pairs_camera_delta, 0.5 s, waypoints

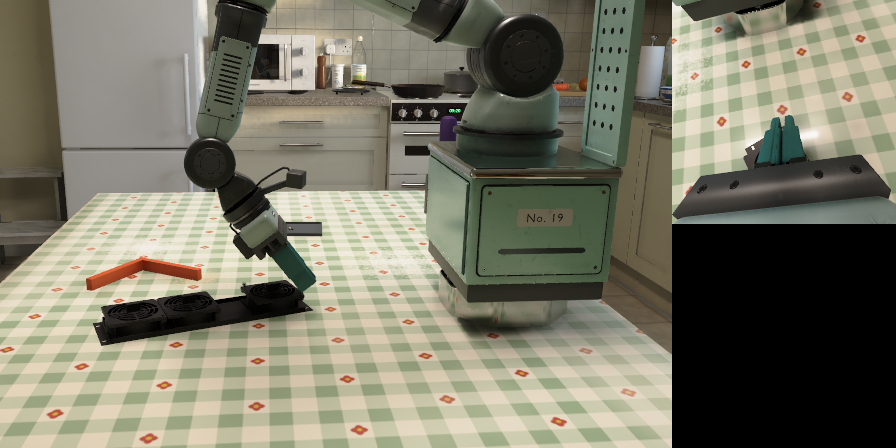R -48 83 1059, 59 77 24, 7 25 -97, 6. Camera 400, 1 -97 -25

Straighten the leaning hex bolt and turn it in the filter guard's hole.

position x=+0 y=-2 z=-1 rotation rx=+0.5 ry=+0.6 rz=-2.3 grip=-6
